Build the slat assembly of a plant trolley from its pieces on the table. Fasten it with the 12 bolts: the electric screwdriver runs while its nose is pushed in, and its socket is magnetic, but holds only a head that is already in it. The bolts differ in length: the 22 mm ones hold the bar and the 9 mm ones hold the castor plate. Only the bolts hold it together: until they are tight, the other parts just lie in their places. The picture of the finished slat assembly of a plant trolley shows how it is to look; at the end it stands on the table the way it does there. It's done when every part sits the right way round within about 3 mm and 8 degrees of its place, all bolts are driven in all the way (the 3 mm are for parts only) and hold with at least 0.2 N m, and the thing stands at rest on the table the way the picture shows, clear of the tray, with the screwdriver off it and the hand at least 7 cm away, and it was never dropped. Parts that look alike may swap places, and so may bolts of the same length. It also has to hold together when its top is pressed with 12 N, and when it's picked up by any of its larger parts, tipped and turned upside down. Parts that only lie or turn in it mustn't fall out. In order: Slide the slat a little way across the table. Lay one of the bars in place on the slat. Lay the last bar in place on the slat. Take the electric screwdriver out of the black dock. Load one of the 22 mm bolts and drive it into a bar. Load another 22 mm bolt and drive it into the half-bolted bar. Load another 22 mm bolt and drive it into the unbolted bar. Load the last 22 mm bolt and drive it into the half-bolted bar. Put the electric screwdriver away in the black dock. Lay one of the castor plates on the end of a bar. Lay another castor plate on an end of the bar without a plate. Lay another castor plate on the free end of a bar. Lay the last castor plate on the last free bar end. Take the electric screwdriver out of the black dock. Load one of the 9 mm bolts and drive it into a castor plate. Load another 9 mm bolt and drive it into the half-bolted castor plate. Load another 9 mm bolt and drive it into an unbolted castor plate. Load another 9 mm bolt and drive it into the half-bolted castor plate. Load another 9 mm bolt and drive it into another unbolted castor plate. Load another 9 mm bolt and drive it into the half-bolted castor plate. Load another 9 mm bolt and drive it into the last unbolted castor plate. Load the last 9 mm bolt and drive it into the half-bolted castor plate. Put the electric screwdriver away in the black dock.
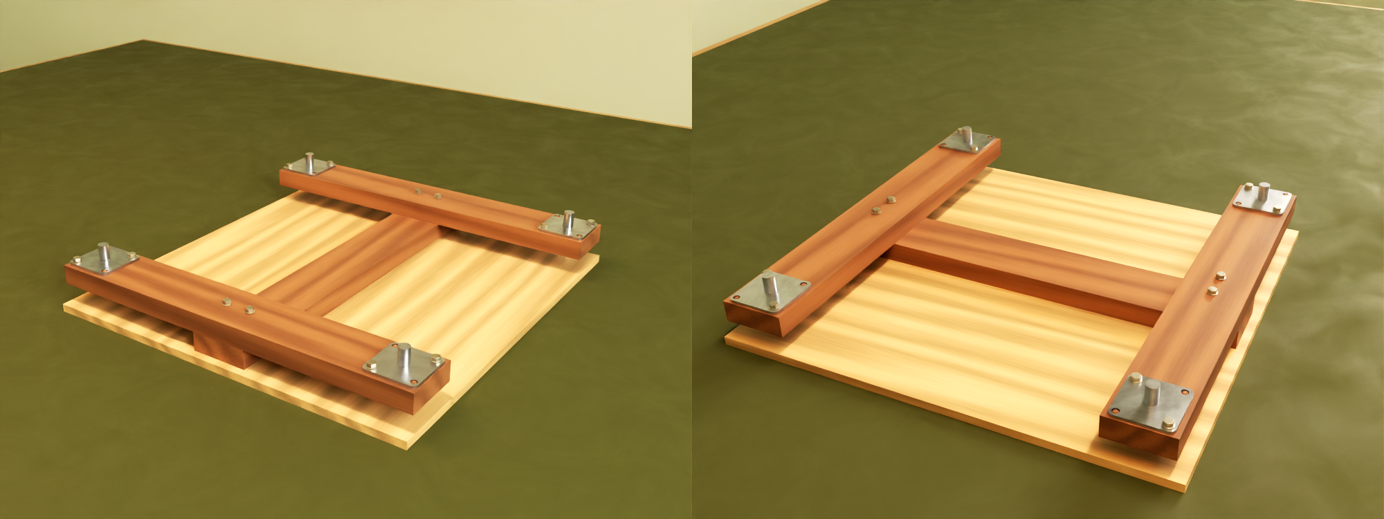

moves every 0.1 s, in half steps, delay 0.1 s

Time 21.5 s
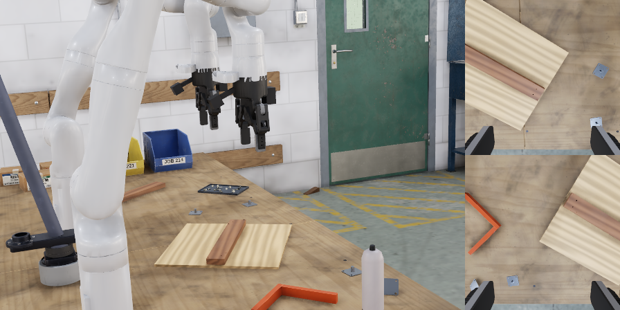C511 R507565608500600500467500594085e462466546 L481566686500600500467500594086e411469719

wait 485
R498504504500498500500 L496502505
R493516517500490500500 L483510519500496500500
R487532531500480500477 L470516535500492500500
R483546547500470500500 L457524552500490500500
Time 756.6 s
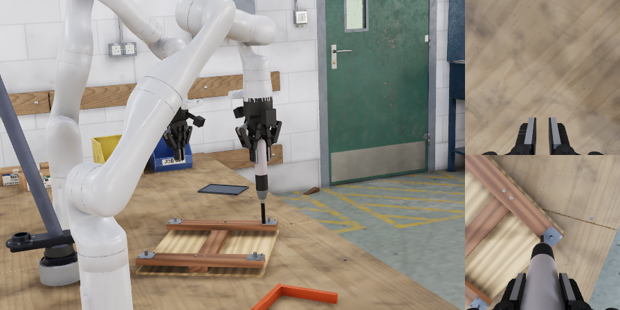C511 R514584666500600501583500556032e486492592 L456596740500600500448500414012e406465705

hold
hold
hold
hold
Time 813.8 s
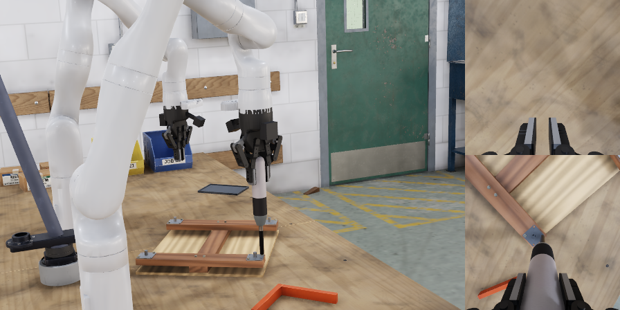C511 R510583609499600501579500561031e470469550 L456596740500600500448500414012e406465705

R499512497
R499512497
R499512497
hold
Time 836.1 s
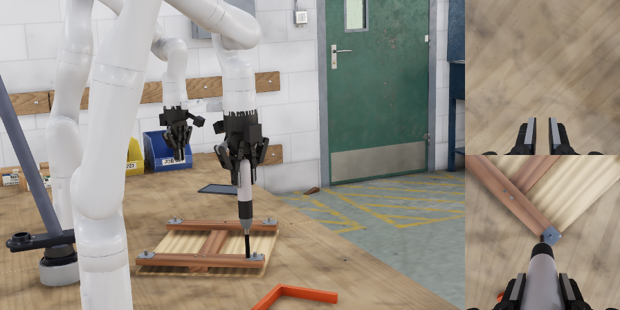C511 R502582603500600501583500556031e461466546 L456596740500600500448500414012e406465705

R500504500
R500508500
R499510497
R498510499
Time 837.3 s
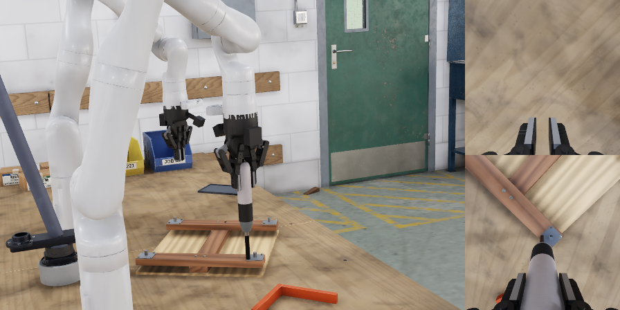C511 R502584603500600501583500556031e461466546 L456596740500600500448500414012e406465705

hold
hold
hold
hold
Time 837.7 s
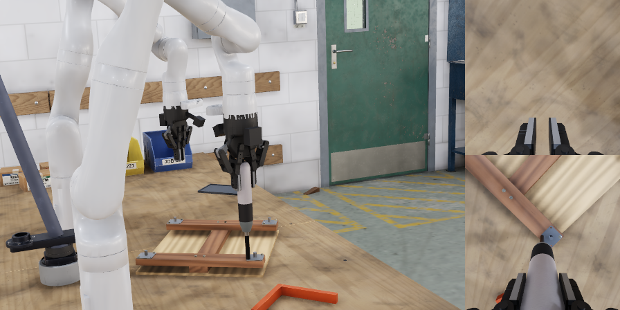C511 R502584603500600501583500556031e461466546 L456596740500600500448500414012e406465705

hold
hold
hold
hold
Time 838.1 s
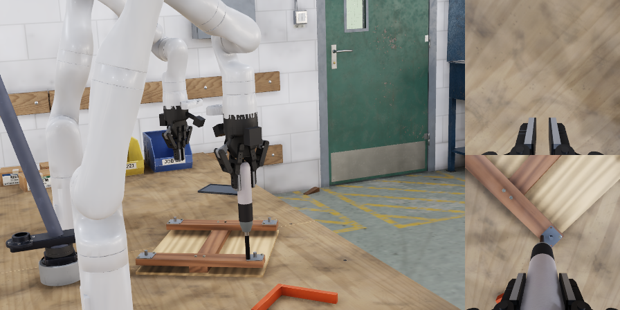C511 R502584603500600501583500556031e461466546 L456596740500600500448500414012e406465705

hold
hold
hold
hold
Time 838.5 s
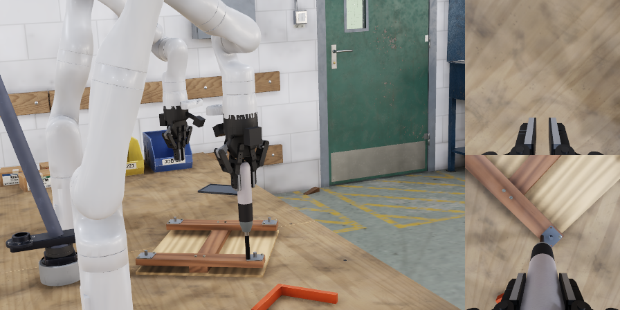C511 R502584603500600501583500556031e461466546 L456596740500600500448500414012e406465705

hold
R498504499
R500498500
R500496500500496500500
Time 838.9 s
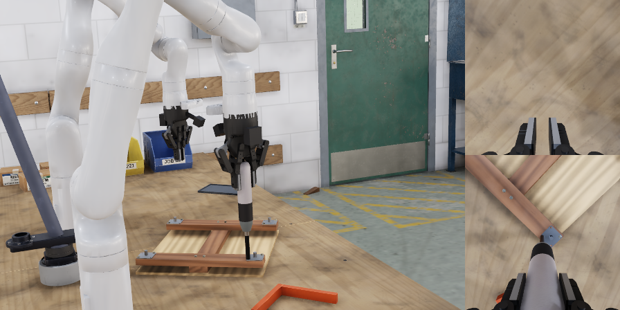C511 R502583603500600501583500556031e461466546 L456596740500600500448500414012e406465705

R501496498500490500500
R501496498500490500500
R500494500
R499492502
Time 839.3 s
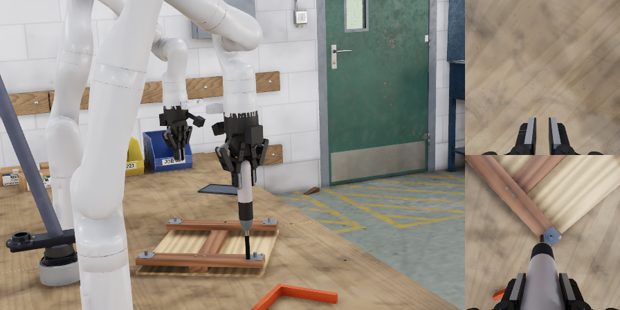C511 R502583603499600501580500561031e461466546 L456596740500600500448500414012e406465705

R499490502
R500486500
R500486500
R500472500
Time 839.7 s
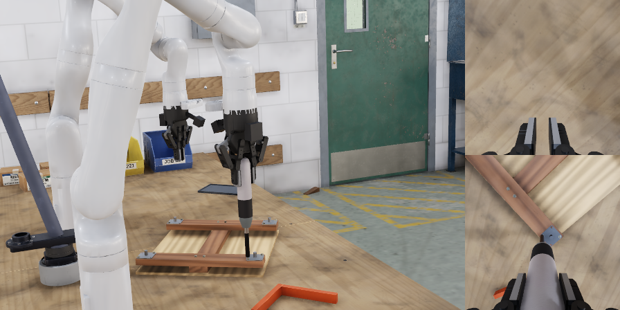C511 R502581603500600501579500561031e461466546 L456596740500600500448500414012e406465705

R501456498
R506440485
R512430466
R519442443500502500500
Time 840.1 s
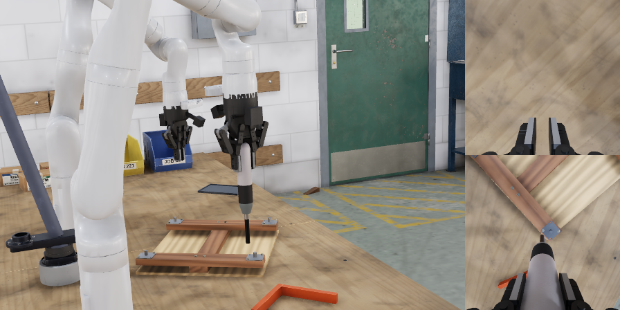C511 R503571601500600501579500561031e456464544 L456596740500600500448500414012e406465705

R528466423
R534486408499504502500
R534490406500504500500
R532492407498504499500
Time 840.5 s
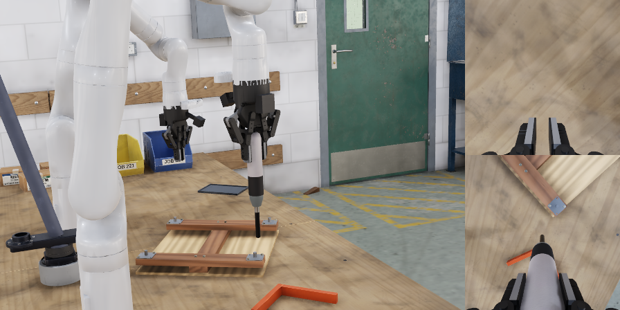C511 R510564581500600501581500559031e446463539 L456596740500600500448500414012e406465705

R532492407498504499500
R534494408
R534494408500504500500
R534494408
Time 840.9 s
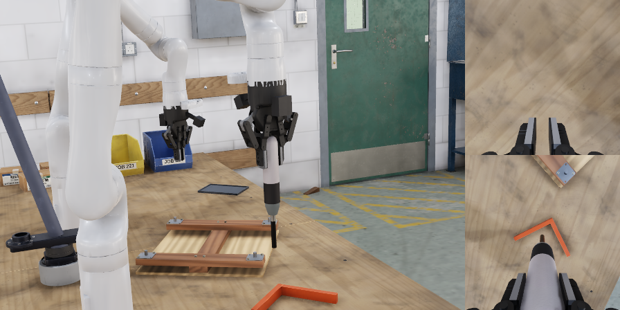C511 R516563564500600501582499558031e444462538 L456596740500600500448500414012e406465705

R534494406498504499500
R534496408
R534496408498504499500
R534494408500504500500
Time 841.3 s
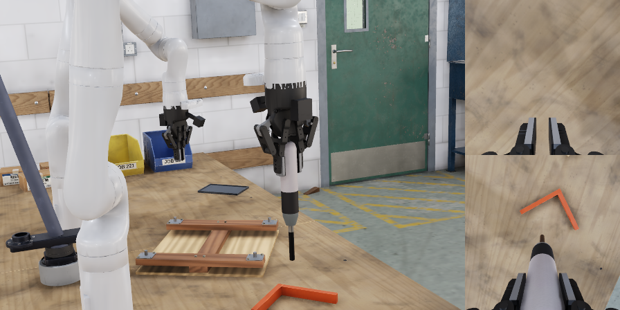C511 R523562544500600501583500556031e446463536 L456596740500600500448500414012e406465705

R530494406
R530492406498504499500
R533494410498504499500
R533494410500504500500
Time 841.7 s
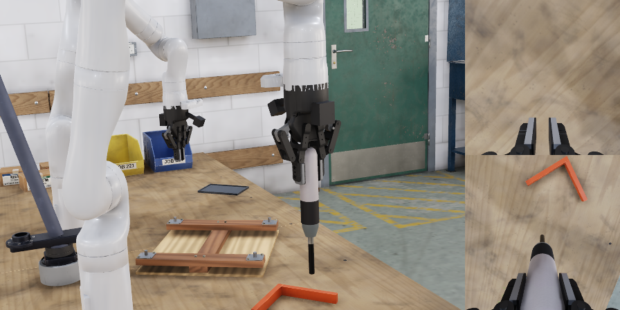C511 R530561524500600501585500553031e452464532 L456596740500600500448500414012e406465705

R532494407
R532494407498504499500
R534496408
R534496408498504499500
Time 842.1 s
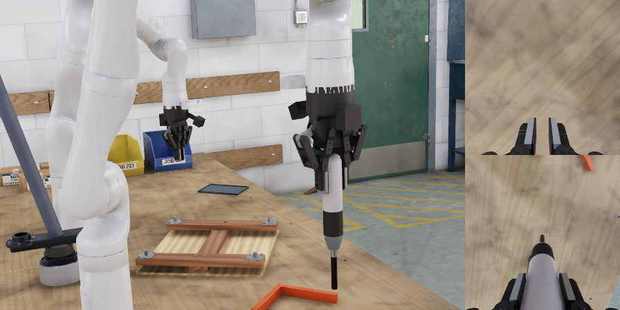C511 R538560501500600501586500551031e463468523 L456596740500600500448500414012e406465705

R534494408
R529498413500502500500
R528506416500504500500
R521520439
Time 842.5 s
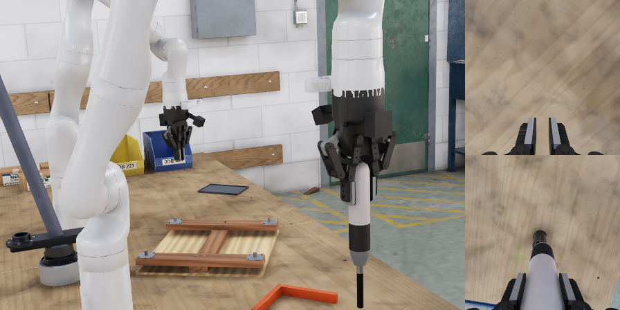C511 R544561482499600501587500549031e473473513 L456596740500600500448500414012e406465705

R512532470
R505526493
hold
R499498502
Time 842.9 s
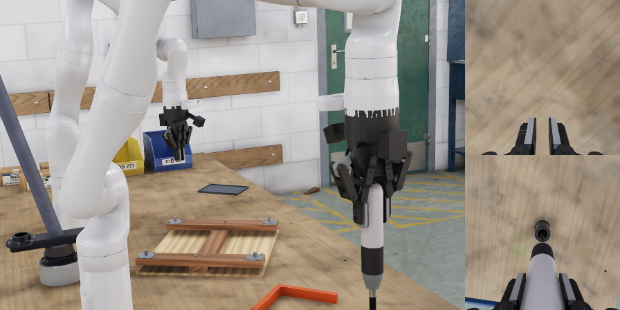C511 R546566478499600501588500548031e475475510 L456596740500600500448500414012e406465705

hold
hold
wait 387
R500500500
R502512501
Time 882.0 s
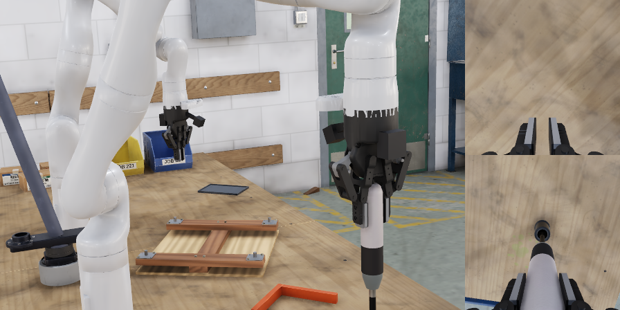C511 R546566478500600500587500548031e475475511 L456596740500600500448500414012e406465705

R502530501
R499546502
R500550500
R498550499
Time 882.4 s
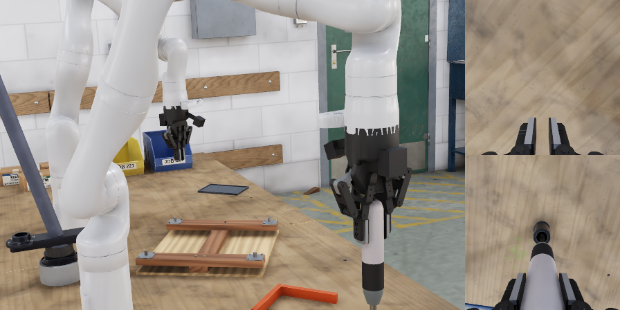C511 R546575478500600500587500548031e476476510 L456596740500600500448500414012e406465705

R498550499
R500548500
R500546500
R500542500
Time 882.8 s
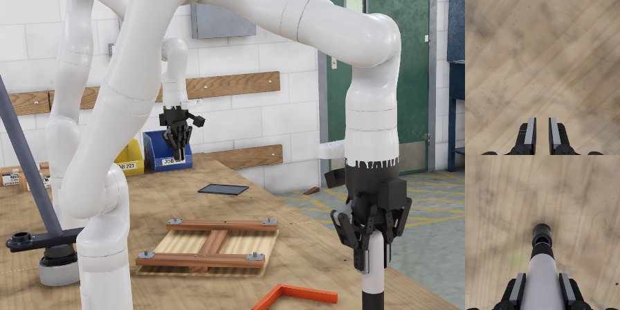C511 R546586478500600500587500548031e479478508 L456596740500600500448500414012e406465705

R500534500
R502518501
hold
hold
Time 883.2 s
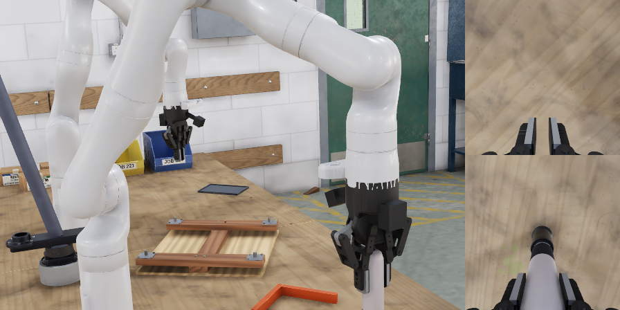C511 R546591478500600501587500548031e480479507 L456596740500600500448500414012e406465705

R500500500
hold
hold
R500500500500500500526
R500502500
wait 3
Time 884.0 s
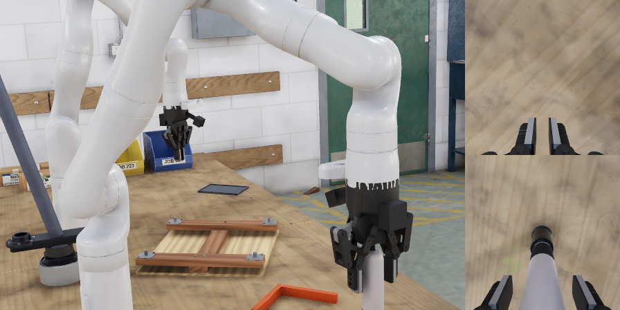C511 R546591478500600500587500548057e480479507 L456596740500600500448500414012e406465705

R500494500
R500484500
R500468500
R499454502
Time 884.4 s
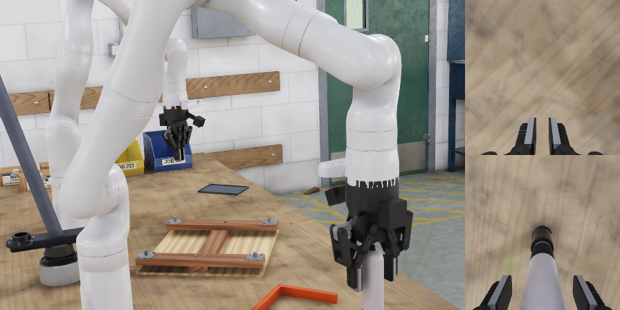C511 R546589478500600500587500548058e479478507 L456596740500600500448500414012e406465705

R500440500
R500434500
R500438500500500500500
R500446500
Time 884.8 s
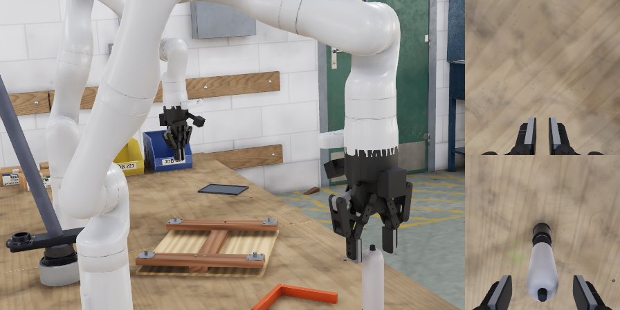C511 R546576478500600500587500548058e476476510 L456596740500600500448500414012e406465705

R500452500
R500458500
R500468500
hold
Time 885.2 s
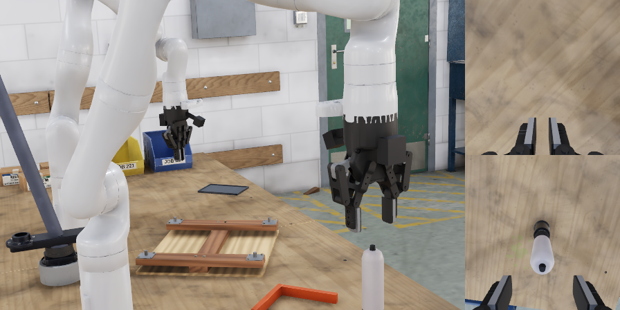C511 R546567478500600500587500548058e474475511 L456596740500600500448500414012e406465705

R500500500
hold
R500500500
hold
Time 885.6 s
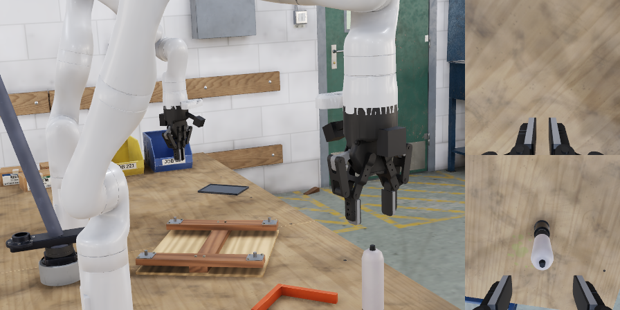C511 R546565478500600500587500548058e474475511 L456596740500600500448500414012e406465705

hold
hold
hold
hold
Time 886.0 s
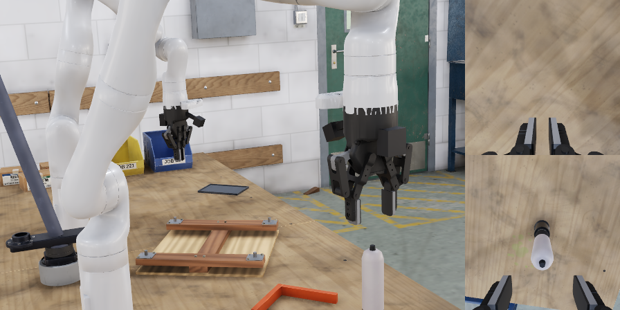C511 R546565478500600500587500548058e474475511 L456596740500600500448500414012e406465705

done
